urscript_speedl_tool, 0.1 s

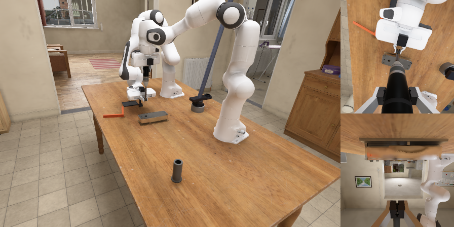R -137 512 1199, 48 20 -85, 87 -1 49, 3. L -131 312 1186, 0 100 0, 73 0 69, 37. Camera 630, 3 45 89, 100 -6 0

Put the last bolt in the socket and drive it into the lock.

speedl(in_tool([0.000, 0.000, 0.001, 0.00, 0.00, 0.00]), a=5) # right
rq_move(254) # right
speedl(in_tool([0.001, -0.002, -0.004, 0.00, 0.00, 0.00]), a=5) # left
rq_move(169) # left
